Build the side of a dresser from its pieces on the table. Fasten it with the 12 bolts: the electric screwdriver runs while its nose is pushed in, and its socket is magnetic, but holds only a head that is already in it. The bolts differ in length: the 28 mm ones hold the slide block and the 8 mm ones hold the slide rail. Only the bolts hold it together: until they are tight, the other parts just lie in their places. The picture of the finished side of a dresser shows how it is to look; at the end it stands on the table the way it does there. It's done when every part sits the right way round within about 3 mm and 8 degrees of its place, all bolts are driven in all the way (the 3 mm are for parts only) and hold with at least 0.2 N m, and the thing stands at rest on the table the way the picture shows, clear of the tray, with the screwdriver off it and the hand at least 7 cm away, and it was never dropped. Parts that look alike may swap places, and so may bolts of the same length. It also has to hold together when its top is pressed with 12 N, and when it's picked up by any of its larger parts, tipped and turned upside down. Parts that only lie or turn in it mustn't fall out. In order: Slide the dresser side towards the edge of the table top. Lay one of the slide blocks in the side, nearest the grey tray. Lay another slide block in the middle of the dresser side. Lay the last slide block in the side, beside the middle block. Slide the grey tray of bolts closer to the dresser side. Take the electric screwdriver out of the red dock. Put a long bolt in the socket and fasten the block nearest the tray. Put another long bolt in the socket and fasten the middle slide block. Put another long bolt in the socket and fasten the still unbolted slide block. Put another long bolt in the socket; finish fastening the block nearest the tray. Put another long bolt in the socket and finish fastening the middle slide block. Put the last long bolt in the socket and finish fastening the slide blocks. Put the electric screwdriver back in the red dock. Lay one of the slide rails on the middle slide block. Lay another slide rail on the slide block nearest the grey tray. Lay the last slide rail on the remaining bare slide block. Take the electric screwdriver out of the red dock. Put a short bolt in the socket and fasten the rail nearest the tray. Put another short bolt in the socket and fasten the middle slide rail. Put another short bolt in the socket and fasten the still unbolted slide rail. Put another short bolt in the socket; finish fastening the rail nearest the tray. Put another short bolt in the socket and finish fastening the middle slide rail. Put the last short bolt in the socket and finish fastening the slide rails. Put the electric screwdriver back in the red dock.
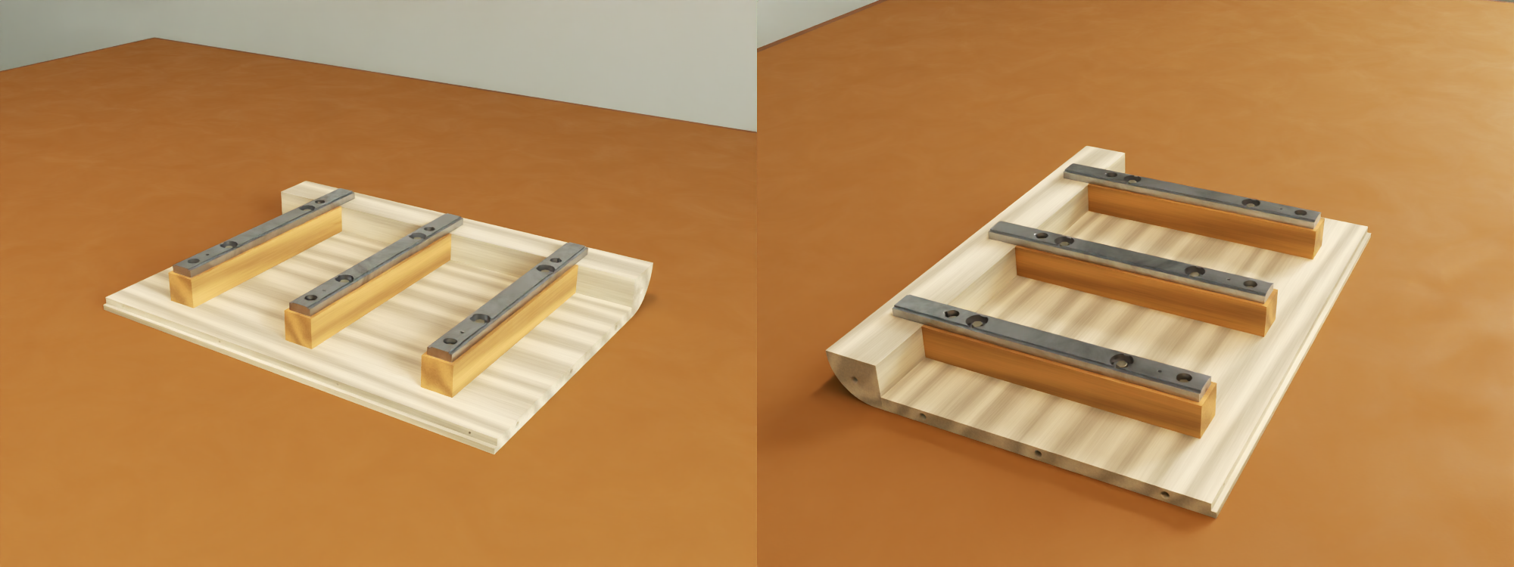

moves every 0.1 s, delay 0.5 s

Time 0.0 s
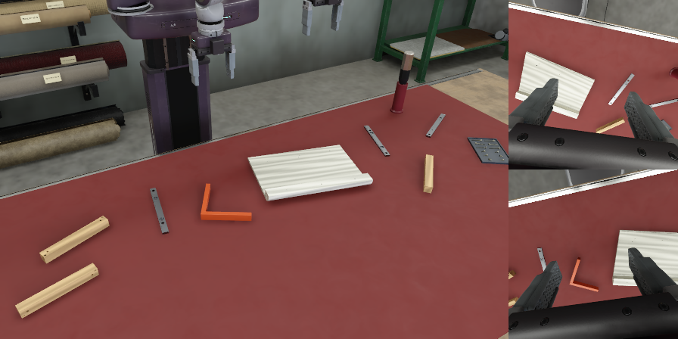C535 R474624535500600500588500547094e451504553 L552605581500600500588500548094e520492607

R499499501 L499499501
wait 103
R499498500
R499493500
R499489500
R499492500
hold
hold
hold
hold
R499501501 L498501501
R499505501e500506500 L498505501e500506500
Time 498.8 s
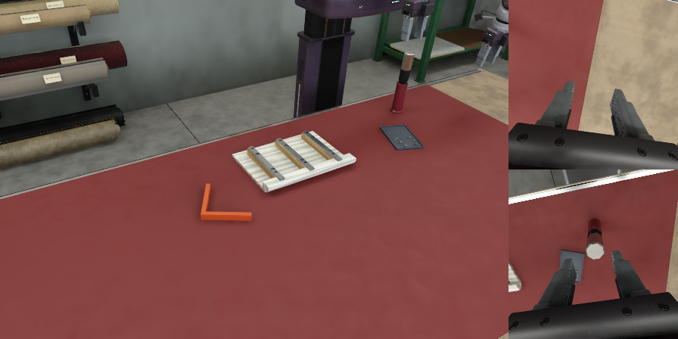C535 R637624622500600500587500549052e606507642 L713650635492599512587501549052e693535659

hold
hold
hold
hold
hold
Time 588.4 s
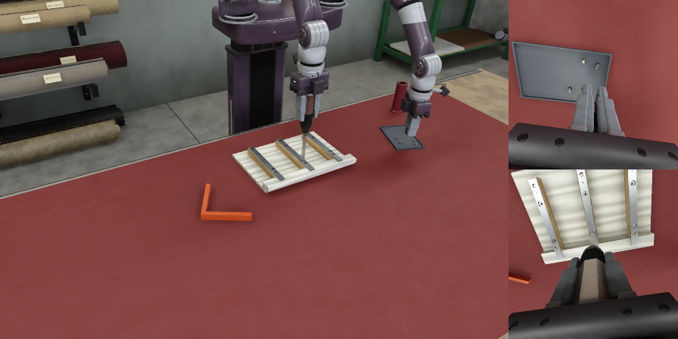C535 R539647524501600499588500547033e518538567 L630681560500600501509501400008e607574604

hold
hold
R499504502
hold
hold
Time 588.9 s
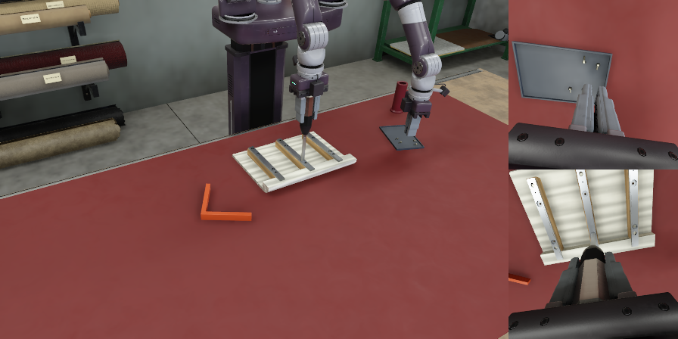C535 R539648524501600499588500547033e519539566 L630681560500600501509501400008e607574603

R499504502
hold
R499504502
hold
R499505502
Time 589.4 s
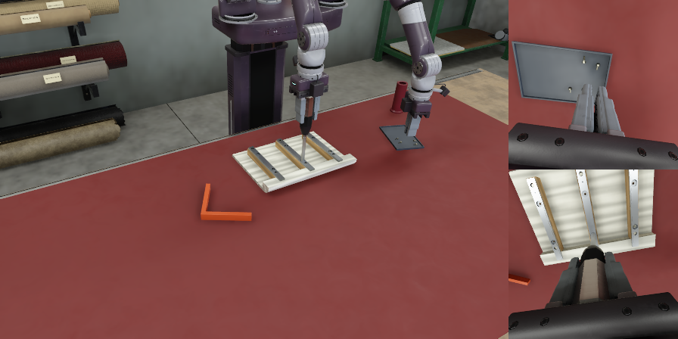C535 R540649525501600499588500547033e519539566 L630681560500600501509501400008e607574603

hold
hold
R498504502
hold
R499504502
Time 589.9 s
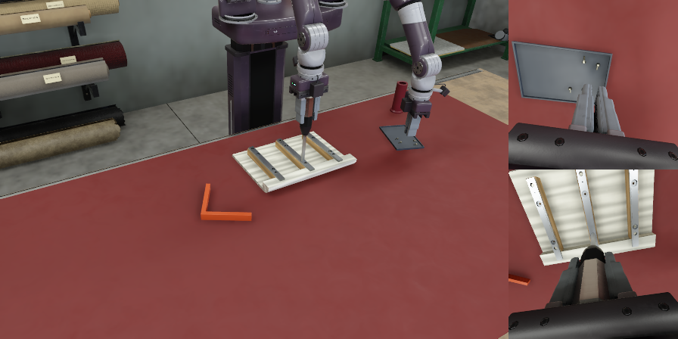C535 R540649524501600499588500547033e519539566 L630681560500600501509501400008e607574603

hold
R499504502
hold
hold
R499505502
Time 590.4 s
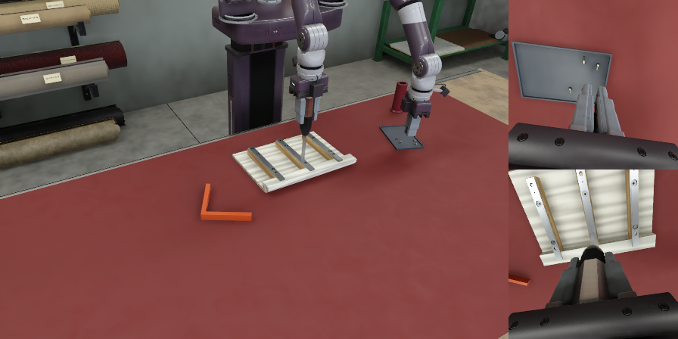C535 R539649524501600499588500547033e519539566 L630681560500600501509501400008e607574603

hold
hold
hold
R498504502
hold
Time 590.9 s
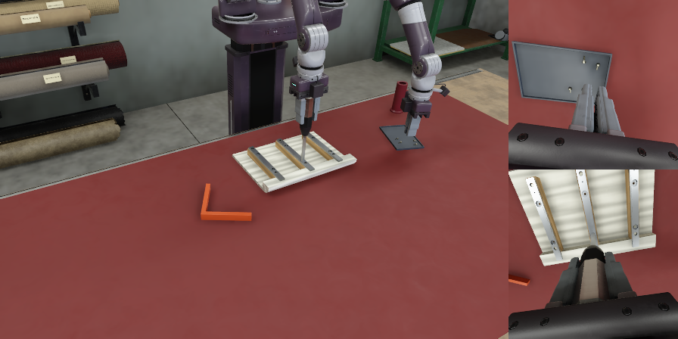C535 R540649524501600499588500547033e519539566 L630681560500600501509501400008e607574603

hold
hold
hold
hold
Re499511503
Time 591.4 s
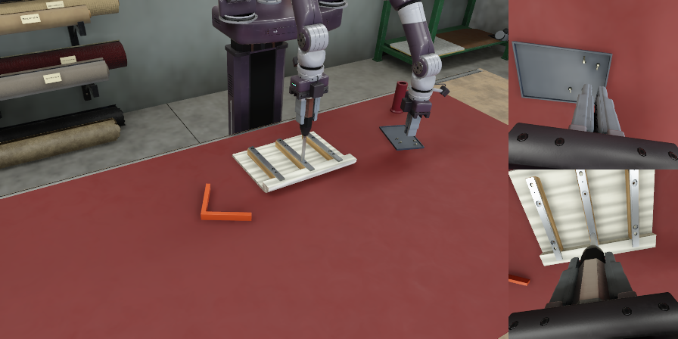C535 R539649524501600499588500547033e519539566 L630681560500600501509501400008e607575603

hold
R496504501501500498500
R491504499503500493500
R485505498505500489500
R482506497506500486500
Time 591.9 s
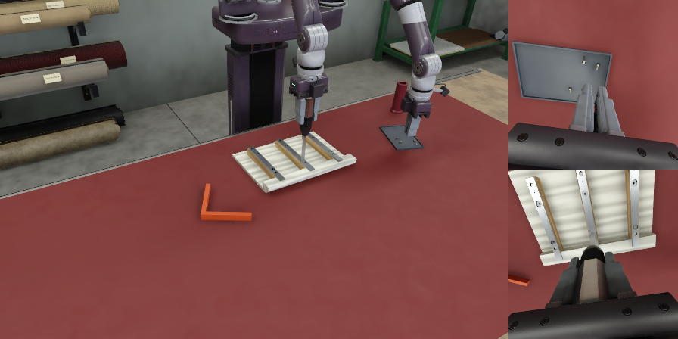C535 R539649524501600499588500547033e519539566 L630681560500600501509501400008e607574603

R482506497506500486500
R485505497505500488500 L501500501
R490504499503500493500
R496502500501500497500
R499500501
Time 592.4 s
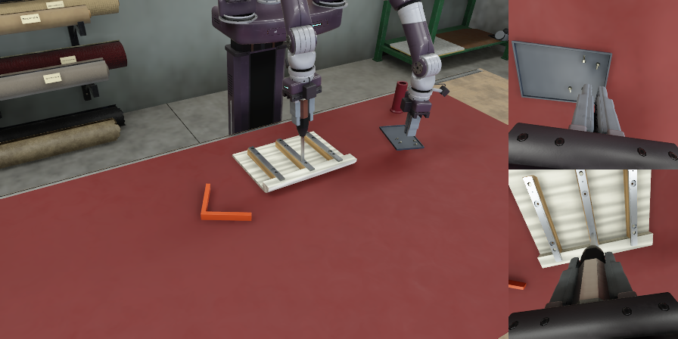C535 R535650523515599504587485547033e510540562 L629681560501600501509501400008e607574603

R498497501
R496493501
R494486501
R495476501
R498469502501500499500
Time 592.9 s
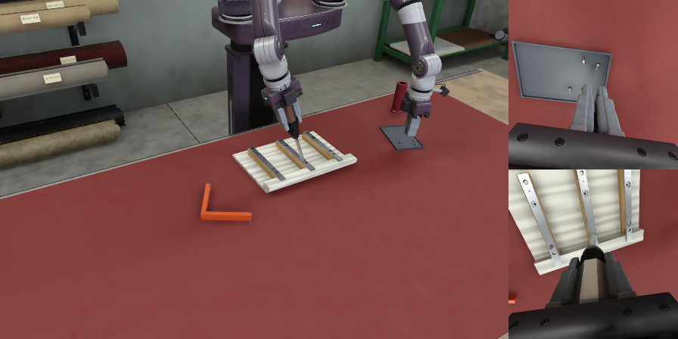C535 R529650521531594510583468546033e502542559 L630681560501600501509501400008e607574604

R509471511501500497500
R523477525502500494500
R531484535502500492500
R534490540503500490500
R535494543503500489500
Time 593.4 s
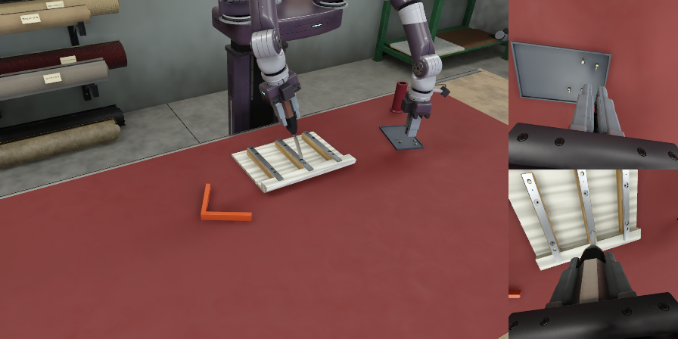C535 R527644521531595509583468546033e501536562 L630681559501600501509501400008e607574604

R535495543503500490500
R534496541503500490500
R532498539503499491500
R525500532502499492500
R517498523502500494500
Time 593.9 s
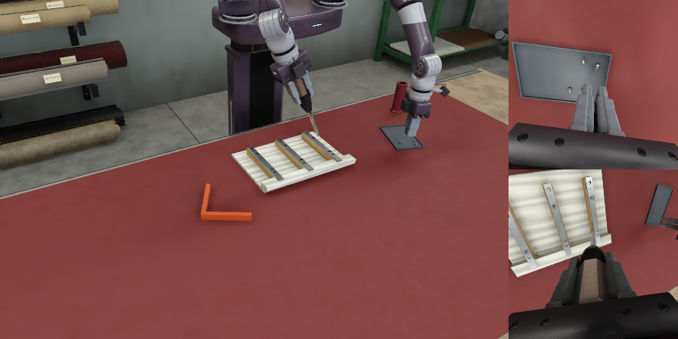C535 R541635536544589512578456544033e505528571 L630681560500600501509501400008e607574603

R509497514501500496500
hold
hold
hold
hold
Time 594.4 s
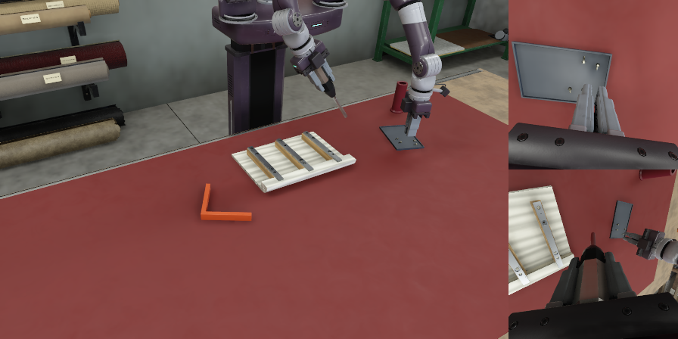C535 R558635554557581515570443543033e511527577 L630681560500600501509501400008e607574603

hold
hold
hold
hold
hold
hold
